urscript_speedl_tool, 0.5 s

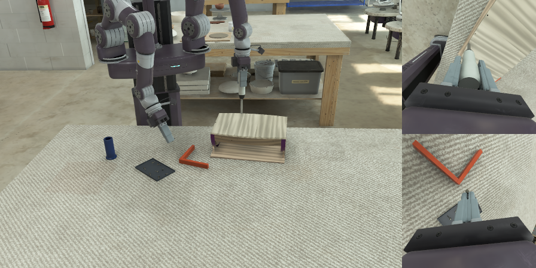R -161 730 1357, 43 82 -38, 38 -54 -75, 2. L 156 574 1570, -1 100 0, 15 0 -99, 35. Base. Camera 841, -2 46 89, 100 4 0

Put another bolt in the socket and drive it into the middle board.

speedl(in_tool([0.094, -0.049, -0.017, 0.33, 1.04, 1.11]), a=5) # right
rq_move(247) # right
speedl(in_tool([-0.001, 0.000, 0.001, 0.00, 0.00, 0.00]), a=5) # left
rq_move(188) # left
set_base([0.000, 0.000, 0.000])
